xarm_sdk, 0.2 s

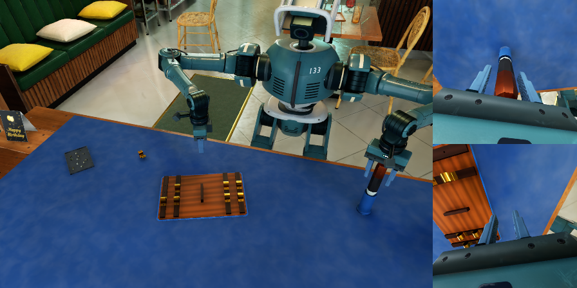R 400 -301 866, 0 0 -100, -93 -37 0, 30. L 442 312 923, 0 0 -100, -35 -93 0, 54. Base. Camera 1258 72 1663, -72 -26 -64, -32 95 -3
right.set_servo_cartesian([399.8, -300.6, 866.4, -179.8, -0.2, -68.1])
right.set_gripper_position(233)
left.set_servo_cartesian([442.2, 311.7, 922.9, 179.8, 0.1, -20.8])
left.set_gripper_position(417)
base.move(0.0, 0.0, 0.0)

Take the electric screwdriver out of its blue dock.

right.set_servo_cartesian([399.8, -300.7, 866.9, -179.8, -0.1, -68.1])
left.set_servo_cartesian([442.1, 311.7, 915.9, 179.8, -0.1, -20.8])
